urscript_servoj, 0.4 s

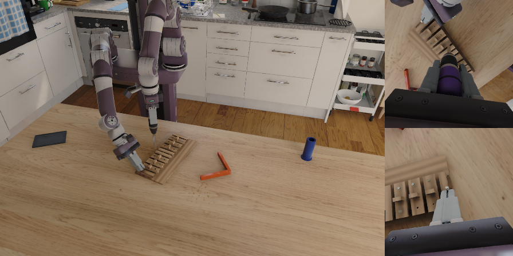R joints -27 81 2 53 63 29 83, 578 184 38, 20 59 -78, 95 -32 0, 2. L joints 3 20 26 90 0 44 114, 466 213 214, 0 0 -100, -89 -45 0, 35. Torso joints 712. Base. Camera 1397 602 876, -79 -19 -58, -23 97 0
servoj([-0.4708, 1.4111, 0.0424, 0.9224, 1.0968, 0.5101, 1.4498]) # right
rq_move(250) # right
servoj([0.0569, 0.3540, 0.4503, 1.5728, -0.0027, 0.7661, 1.9869]) # left
rq_move(160) # left
set_torso([0.712])
set_base([0.000, 0.000, 0.0000])

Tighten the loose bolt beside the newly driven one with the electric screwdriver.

servoj([-0.4718, 1.4271, 0.0388, 0.9138, 1.0833, 0.5078, 1.4608]) # right
rq_move(255) # right
servoj([0.0505, 0.4197, 0.4594, 1.5289, -0.0027, 0.7346, 1.9932]) # left
rq_move(185) # left
set_base([0.000, 0.000, 0.0001])
